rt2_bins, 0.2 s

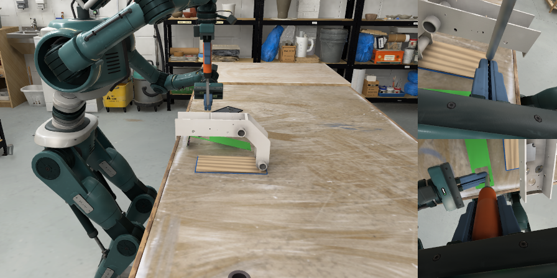R 438 11 337, 1 0 -100, 3 -100 0, 29. L 439 24 164, 0 -93 -36, -100 0 0, 2. Base. Camera 487 -1218 560, -3 92 -39, 100 4 0

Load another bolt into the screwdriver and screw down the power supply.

0 128 128 127 128 128 163 254 128 128 128 128 128 128 255 128 128 128
